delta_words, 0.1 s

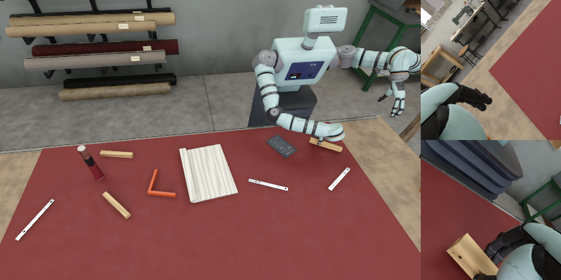R 614 946 832, 0 100 0, 35 0 94, 16, tips 13 27 104, 20 55 105, 6 56 105. L 774 638 764, 0 100 0, -13 0 99, 81, tips 13 10 103, 20 -89 104, 5 -90 105. Base. Camera 981, 1 75 66, 100 -1 0

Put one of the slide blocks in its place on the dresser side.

R right 1 up 41 near 1 tipaway 0 close 15t501518494i499491497m499490496 L right 0 tipaway 0i500500500m500500500 B500500500
